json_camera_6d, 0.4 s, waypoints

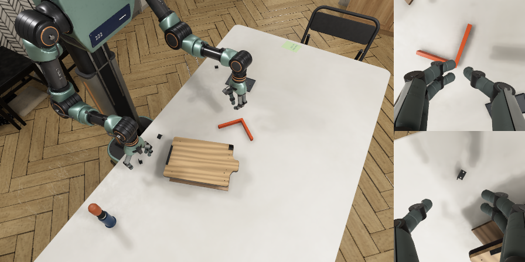R -250 123 1145, 5 56 83, 68 -62 39, 77, tips 0 -52 146, 12 42 147, -12 42 147. L 180 -126 1208, 3 63 78, -56 -63 53, 12, tips 0 15 146, 12 -14 146, -12 -14 147. Base. Camera 1088, -5 -56 -83
{"right": {"position": [-0.250, 0.123, 1.145], "rotation": [-0.732, -0.543, 0.411, 0.679, -0.623, 0.387], "gripper": 0.077, "thumb": [0.000, -0.052, 0.146], "index": [0.012, 0.042, 0.147], "middle": [-0.012, 0.042, 0.147]}, "left": {"position": [0.180, -0.126, 1.208], "rotation": [-0.827, 0.449, -0.338, -0.561, -0.633, 0.534], "gripper": 0.012, "thumb": [0.000, 0.015, 0.146], "index": [0.012, -0.014, 0.146], "middle": [-0.012, -0.014, 0.147]}, "base": [0.000, 0.000, 0.000]}

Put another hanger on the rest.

{"right": {"position": [-0.290, 0.133, 1.166], "rotation": [-0.690, -0.581, 0.432, 0.723, -0.593, 0.356], "gripper": 0.046, "thumb": [0.000, -0.038, 0.146], "index": [0.012, 0.023, 0.147], "middle": [-0.012, 0.023, 0.147]}, "left": {"position": [0.180, -0.126, 1.208], "rotation": [-0.827, 0.449, -0.338, -0.561, -0.632, 0.534], "gripper": 0.012, "thumb": [0.000, 0.015, 0.146], "index": [0.012, -0.013, 0.146], "middle": [-0.012, -0.014, 0.147]}, "base": [0.000, 0.000, 0.000]}
